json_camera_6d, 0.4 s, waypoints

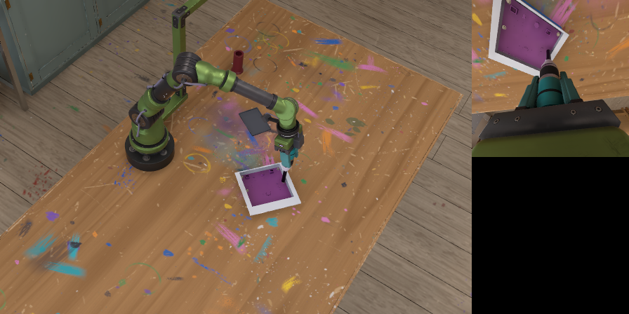R 172 4 1850, 11 66 74, 53 -67 52, 39. Camera 1657, 6 -58 -81
{"arm": {"position": [0.172, 0.004, 1.850], "rotation": [-0.841, -0.334, 0.426, 0.529, -0.670, 0.521], "gripper": 0.039}}

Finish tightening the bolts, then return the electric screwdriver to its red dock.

{"arm": {"position": [0.173, 0.009, 1.855], "rotation": [-0.839, -0.325, 0.436, 0.530, -0.671, 0.519], "gripper": 0.029}}
